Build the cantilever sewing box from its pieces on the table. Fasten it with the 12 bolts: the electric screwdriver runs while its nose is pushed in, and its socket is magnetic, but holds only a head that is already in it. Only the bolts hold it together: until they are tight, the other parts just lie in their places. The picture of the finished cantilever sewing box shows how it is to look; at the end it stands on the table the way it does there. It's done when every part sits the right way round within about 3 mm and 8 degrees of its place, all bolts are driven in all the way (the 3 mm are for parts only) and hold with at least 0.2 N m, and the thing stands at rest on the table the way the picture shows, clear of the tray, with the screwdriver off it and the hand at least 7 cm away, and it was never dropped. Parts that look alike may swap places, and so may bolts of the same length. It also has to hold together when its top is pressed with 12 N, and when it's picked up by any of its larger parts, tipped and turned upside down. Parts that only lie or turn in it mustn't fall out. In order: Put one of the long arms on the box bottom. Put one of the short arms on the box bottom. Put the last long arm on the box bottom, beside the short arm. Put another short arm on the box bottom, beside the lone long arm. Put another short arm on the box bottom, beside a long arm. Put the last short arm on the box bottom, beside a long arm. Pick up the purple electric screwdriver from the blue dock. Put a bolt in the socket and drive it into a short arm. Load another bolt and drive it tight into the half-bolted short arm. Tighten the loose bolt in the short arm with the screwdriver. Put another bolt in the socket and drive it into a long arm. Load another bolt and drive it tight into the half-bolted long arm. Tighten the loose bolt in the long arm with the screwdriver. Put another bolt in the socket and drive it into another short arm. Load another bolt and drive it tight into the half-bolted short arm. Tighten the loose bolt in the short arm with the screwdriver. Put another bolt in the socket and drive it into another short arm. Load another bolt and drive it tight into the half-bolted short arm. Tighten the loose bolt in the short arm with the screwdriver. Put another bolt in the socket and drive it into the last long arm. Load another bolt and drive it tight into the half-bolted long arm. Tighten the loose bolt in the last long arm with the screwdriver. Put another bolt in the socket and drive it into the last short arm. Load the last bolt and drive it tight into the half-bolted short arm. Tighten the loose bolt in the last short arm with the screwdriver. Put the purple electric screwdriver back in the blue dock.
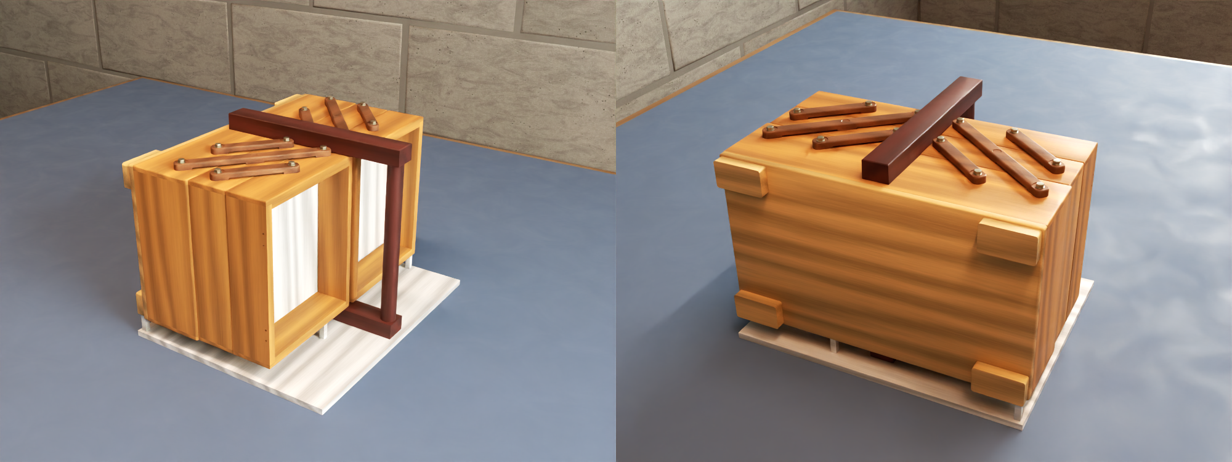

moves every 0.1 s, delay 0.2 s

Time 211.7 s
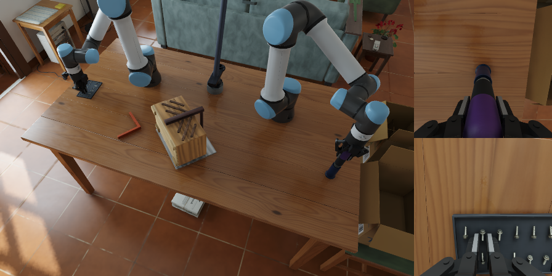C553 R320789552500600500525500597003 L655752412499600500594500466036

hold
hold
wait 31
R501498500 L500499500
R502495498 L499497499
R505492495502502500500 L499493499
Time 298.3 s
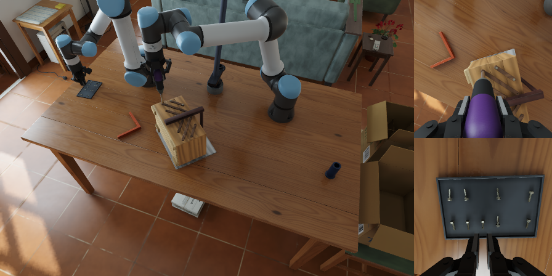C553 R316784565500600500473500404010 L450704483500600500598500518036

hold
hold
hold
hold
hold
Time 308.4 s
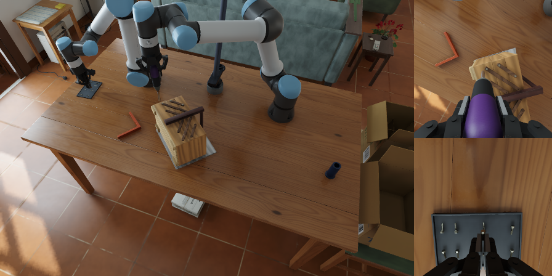C553 R329782555514599497474501403002 L445698481500600500598500518036

R542491465496498483500 L467521481
R541492466496499483500 L477528487
R540492466496499482500 L488529493
R540492465496498482500 L495526496
R540492465496498483500 L499520498
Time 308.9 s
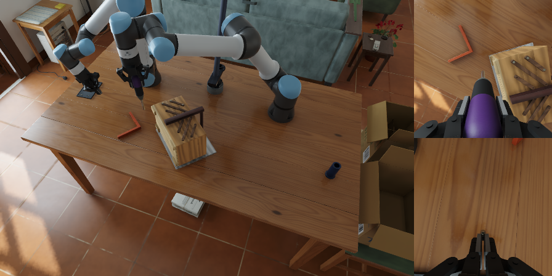C553 R351777536542590494478504402002 L428705471501600500598499518035

R541492465496499483500 L501512500
R540492466497499483500 L502506500
R540492465497499483500 L501503500
R539492465496499483500
R540492464496499483500
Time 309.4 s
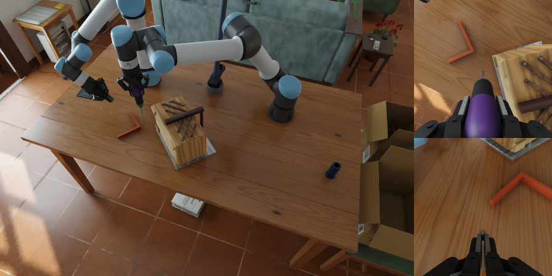C553 R373772516568573492483504402002 L427715470500600500598500518035

R538492464496499483500
R539493464496499483500
R540494464497500483500
R541494465497500483500
R542493467496499483500
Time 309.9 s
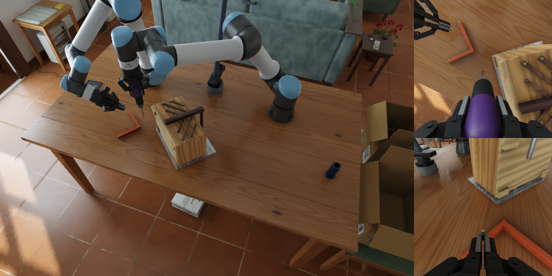C553 R394768497587549491488503401002 L427716470500600500598500518036

R538493470496500484500
R536494471497500485500
R529495475498500487500
R522497480498500490500
R515498485499500493500
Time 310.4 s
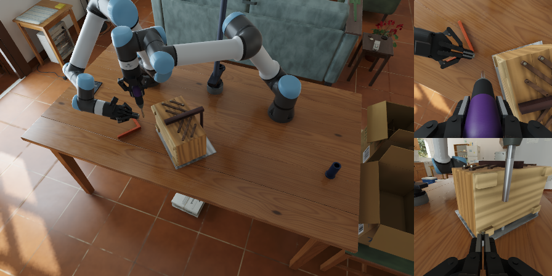C553 R416764479597522492491501400002 L427716470500600500598500518036

R509499491499500495500
R505500496
hold
hold
hold
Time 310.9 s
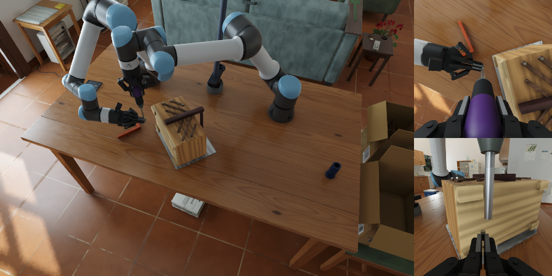C553 R424763473599510492492500400002 L427716470500600500598500518036

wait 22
L500502501
L500508504
L499511505
L500509503
L500505500
